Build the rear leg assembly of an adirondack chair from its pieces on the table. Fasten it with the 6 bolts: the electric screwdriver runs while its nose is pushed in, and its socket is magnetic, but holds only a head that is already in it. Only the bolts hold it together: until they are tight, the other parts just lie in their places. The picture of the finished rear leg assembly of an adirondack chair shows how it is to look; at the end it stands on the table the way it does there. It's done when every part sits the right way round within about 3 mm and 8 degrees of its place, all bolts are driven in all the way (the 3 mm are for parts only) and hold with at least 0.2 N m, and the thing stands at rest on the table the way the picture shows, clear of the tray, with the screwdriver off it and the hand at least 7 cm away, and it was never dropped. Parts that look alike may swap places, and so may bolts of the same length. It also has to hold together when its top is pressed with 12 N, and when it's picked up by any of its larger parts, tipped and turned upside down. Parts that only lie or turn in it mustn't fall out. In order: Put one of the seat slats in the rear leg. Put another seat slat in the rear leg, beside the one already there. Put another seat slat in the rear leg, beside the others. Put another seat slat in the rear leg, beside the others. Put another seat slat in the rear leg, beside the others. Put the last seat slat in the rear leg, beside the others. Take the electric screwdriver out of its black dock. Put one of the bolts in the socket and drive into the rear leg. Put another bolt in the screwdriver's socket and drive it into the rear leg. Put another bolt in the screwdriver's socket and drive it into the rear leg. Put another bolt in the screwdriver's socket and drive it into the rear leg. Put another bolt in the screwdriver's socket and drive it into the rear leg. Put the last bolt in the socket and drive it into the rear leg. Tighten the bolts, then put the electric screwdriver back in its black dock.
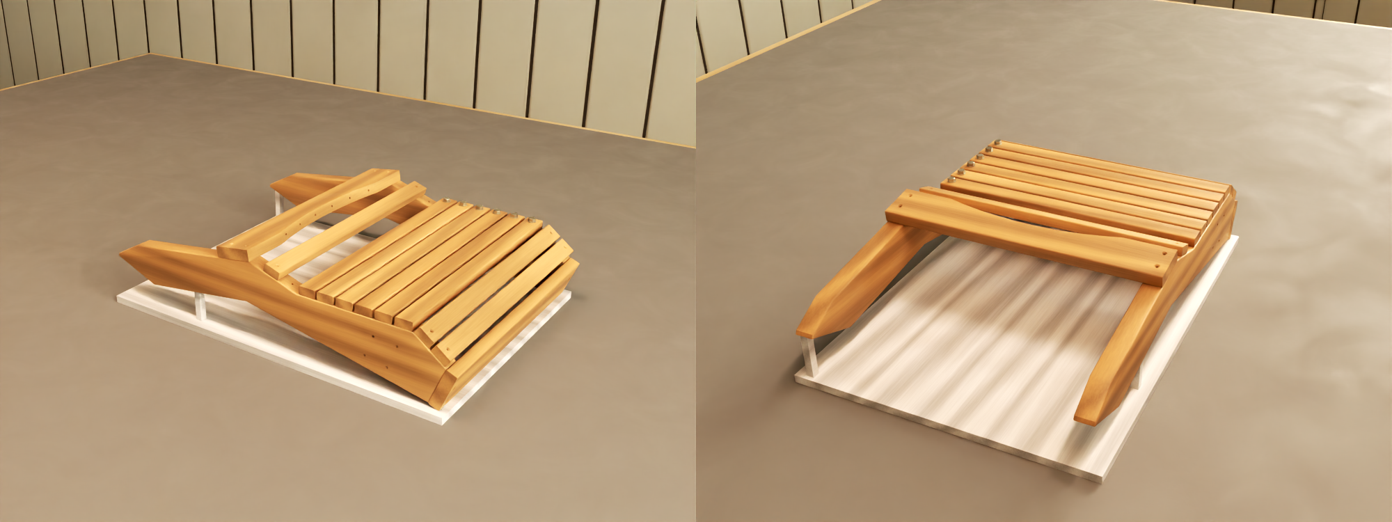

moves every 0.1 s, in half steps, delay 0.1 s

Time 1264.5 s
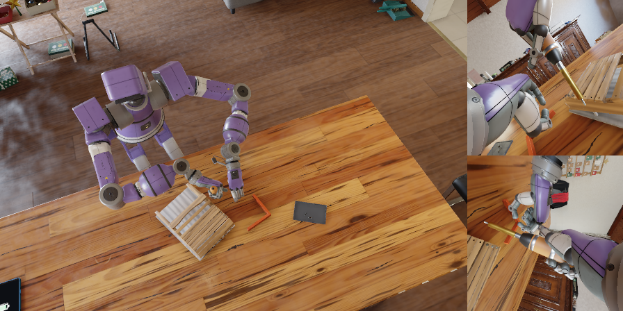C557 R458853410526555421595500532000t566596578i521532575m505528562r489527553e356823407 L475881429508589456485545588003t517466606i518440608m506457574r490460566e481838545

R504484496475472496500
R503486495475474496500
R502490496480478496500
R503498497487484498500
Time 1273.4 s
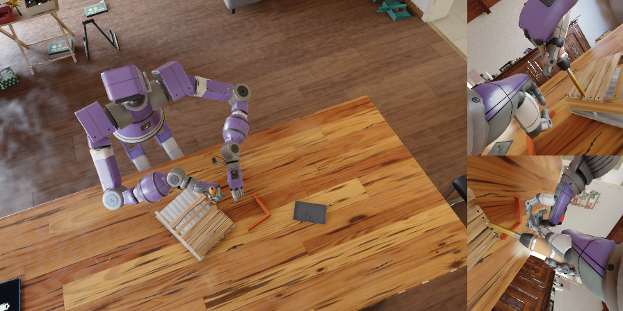C557 R459856408546537419586506551000t566596578i521531575m505528562r489527553e348854421 L475881429508589456485545588003t517466606i518440608m506457574r490460566e481838545

R496502501
R497500500
R497500497
R501500499
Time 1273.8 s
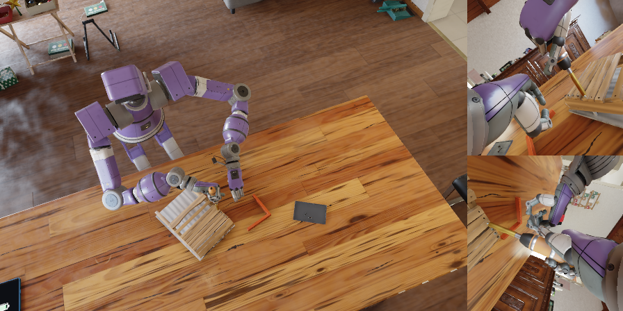C557 R459856408546537419586506551000t566596578i521531575m505528562r489527553e347854421 L475881429508589456485545588003t517466606i518440608m506457574r490460566e481838545

hold
hold
hold
hold
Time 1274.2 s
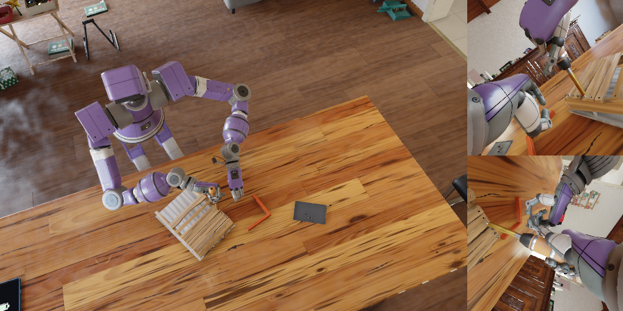C557 R459856408546537419586505551000t566596578i521531575m505528562r489527553e347854421 L475881429508589456485545588003t517466606i518440608m506457574r490460566e481838545

hold
Re504524523
hold
hold
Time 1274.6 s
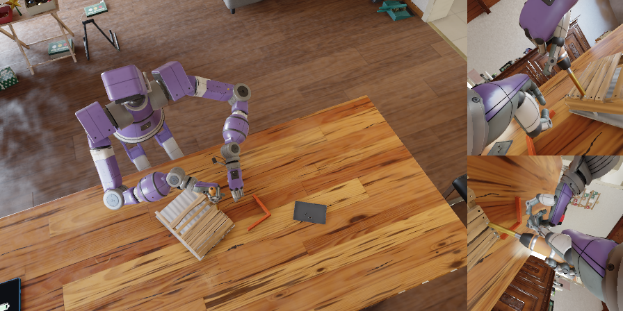C557 R459856408546537419586505551000t566596578i521531575m505528562r489527553e348857424 L475881429508589456485545588003t517466606i518440608m506457574r490460566e481838545

hold
hold
hold
hold
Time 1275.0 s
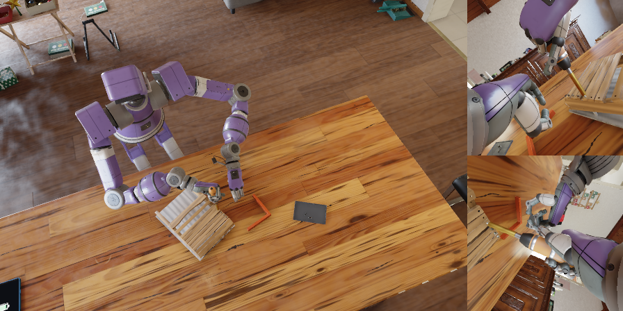C557 R459856408546537419586505551000t566596578i521531575m505528562r489527553e348857424 L475881429508589456485545588003t517466606i518440608m506457574r490460566e481838545

hold
hold
hold
hold
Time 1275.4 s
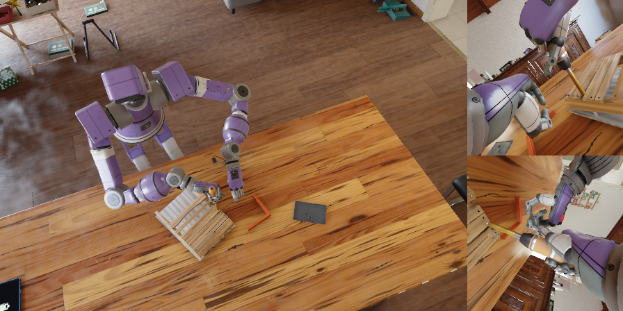C557 R459856408546537419586505551000t566596578i521531575m505528562r489527553e348857424 L475881429508589456485545588003t517466606i518440608m506457574r490460566e481838545

hold
hold
hold
hold
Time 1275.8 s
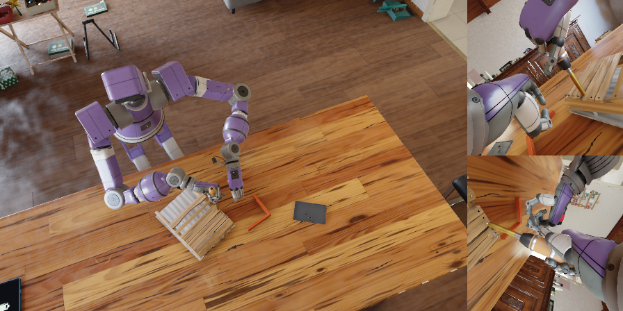C557 R459856408546537419586505551000t566596578i521531575m505528562r489527553e348857424 L475881429508589456485545588003t517466606i518440608m506457574r490460566e481838545

hold
hold
hold
hold
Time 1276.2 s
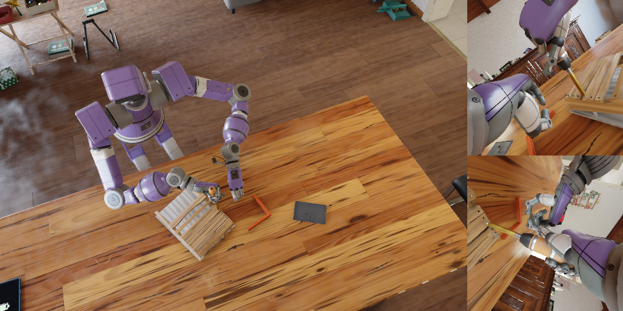C557 R459856408546537419586505551000t566596578i521531575m505528562r489527553e348857424 L475881429508589456485545588003t517466606i518440608m506457574r490460566e481838545

hold
hold
hold
hold
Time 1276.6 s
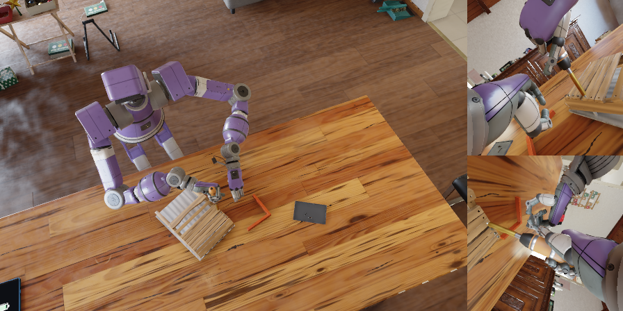C557 R459856408546537419586505551000t566596578i521531575m505528562r489527553e348857424 L475881429508589456485545588003t517466606i518440608m506457574r490460566e481838545

hold
hold
hold
hold
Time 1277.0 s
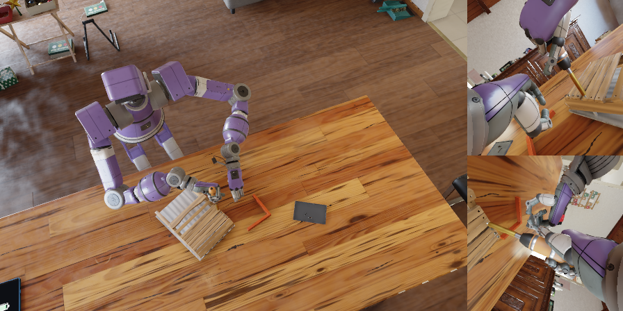C557 R459856408546537419586505551000t566596578i521531575m505528562r489527553e348857424 L475881429508589456485545588003t517466606i518440608m506457574r490460566e481838545

hold
hold
hold
hold
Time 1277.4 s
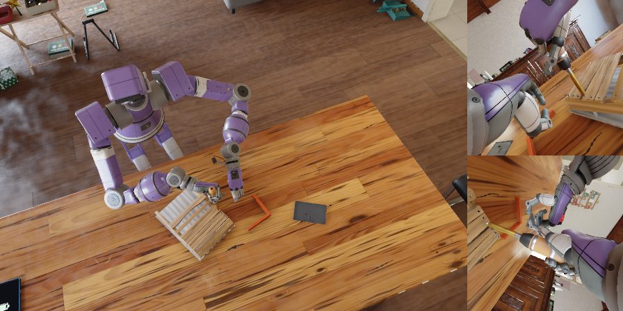C557 R459856408546537419586505551000t566596578i521531575m505528562r489527553e348857424 L475881429508589456485545588003t517466606i518440608m506457574r490460566e481838545

hold
hold
hold
hold
